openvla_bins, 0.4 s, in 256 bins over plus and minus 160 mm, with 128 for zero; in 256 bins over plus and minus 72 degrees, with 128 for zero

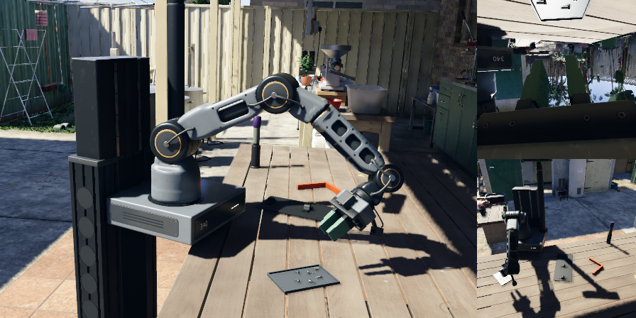R 221 172 1184, -75 65 -10, 42 35 -84, 24. Base. Camera 571, 3 -97 -25

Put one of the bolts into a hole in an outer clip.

114 150 114 115 140 136 64 128 128 128
